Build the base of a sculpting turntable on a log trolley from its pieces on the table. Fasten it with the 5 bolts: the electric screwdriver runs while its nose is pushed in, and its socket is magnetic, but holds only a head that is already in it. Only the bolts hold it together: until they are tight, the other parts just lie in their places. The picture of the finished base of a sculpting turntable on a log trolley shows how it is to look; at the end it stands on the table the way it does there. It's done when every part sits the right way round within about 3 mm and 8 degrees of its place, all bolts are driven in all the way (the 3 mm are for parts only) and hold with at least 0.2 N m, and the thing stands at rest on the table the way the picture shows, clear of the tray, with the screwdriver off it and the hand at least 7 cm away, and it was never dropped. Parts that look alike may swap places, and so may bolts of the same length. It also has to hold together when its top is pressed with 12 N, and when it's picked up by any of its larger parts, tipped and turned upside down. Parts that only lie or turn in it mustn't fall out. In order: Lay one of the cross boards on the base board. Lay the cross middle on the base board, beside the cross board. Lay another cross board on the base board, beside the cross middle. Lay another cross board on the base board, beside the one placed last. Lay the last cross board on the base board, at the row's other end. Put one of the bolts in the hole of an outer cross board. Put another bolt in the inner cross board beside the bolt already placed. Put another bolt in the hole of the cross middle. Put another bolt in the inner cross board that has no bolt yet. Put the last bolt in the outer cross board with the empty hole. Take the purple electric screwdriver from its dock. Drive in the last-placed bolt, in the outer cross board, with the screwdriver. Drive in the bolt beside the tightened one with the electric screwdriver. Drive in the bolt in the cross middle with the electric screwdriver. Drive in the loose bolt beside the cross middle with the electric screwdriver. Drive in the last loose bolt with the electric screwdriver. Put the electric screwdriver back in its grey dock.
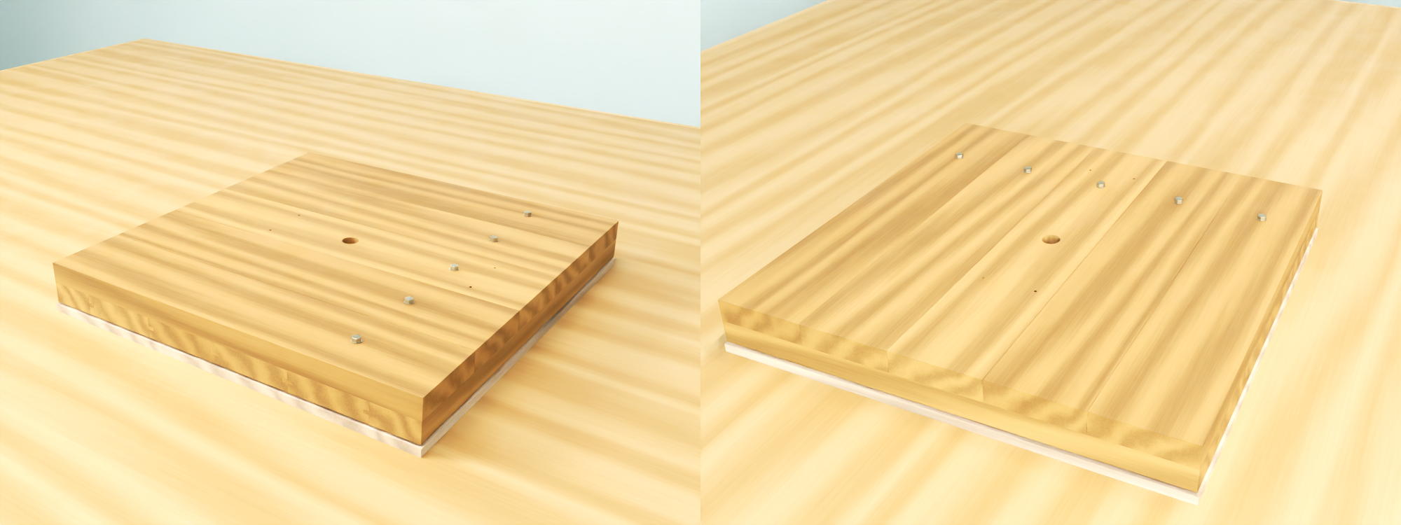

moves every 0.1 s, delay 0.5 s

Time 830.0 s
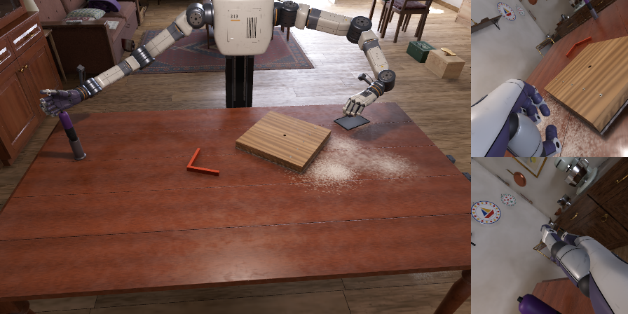C539 R326664531524496403403497476000t564595580i523580605m505584611r487579606l468569591e384661650 L620688548464591480577541549006t517468607i518438607m507456575r490460566l479461560e647625640

hold
hold
hold
hold
hold
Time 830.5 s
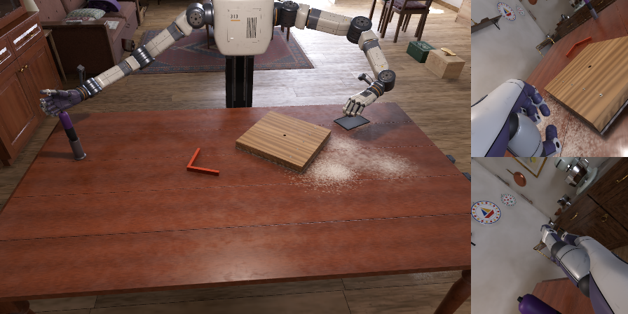C539 R326664531524496403403497476000t564595580i523580605m505584611r487579606l468569591e385661650 L620688548464591480577541549006t517468607i518438607m507456575r490460566l479461560e647625640

done
